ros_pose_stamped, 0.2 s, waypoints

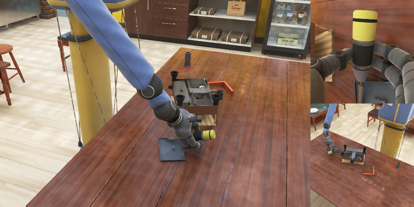R 688 -577 63, 32 61 -73, 20 -80 -57, 31, tips 0 -26 177, 15 27 178, -15 27 178. Base. Camera 874 -1565 757, -30 82 -48, 94 35 1
pose: {position: {x: 0.6881, y: -0.5771, z: 0.0627}, orientation: {x: -0.929, y: -0.044, z: -0.188, w: 0.317}}
gripper: {position: 0.0307}
thumb: {thumb_x: 0.0000, thumb_y: -0.0264, thumb_z: 0.1765}
index: {index_x: 0.0152, index_y: 0.0267, index_z: 0.1777}
middle: {middle_x: -0.0152, middle_y: 0.0269, middle_z: 0.1779}
base: {forward: 0.0000, left: 0.0000, turn_left: 0.000}

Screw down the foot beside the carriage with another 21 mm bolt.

pose: {position: {x: 0.6805, y: -0.5802, z: 0.0645}, orientation: {x: -0.928, y: -0.044, z: -0.188, w: 0.317}}
gripper: {position: 0.0158}
thumb: {thumb_x: 0.0000, thumb_y: -0.0061, thumb_z: 0.1693}
index: {index_x: 0.0152, index_y: 0.0099, index_z: 0.1719}
middle: {middle_x: -0.0152, middle_y: 0.0095, middle_z: 0.1723}
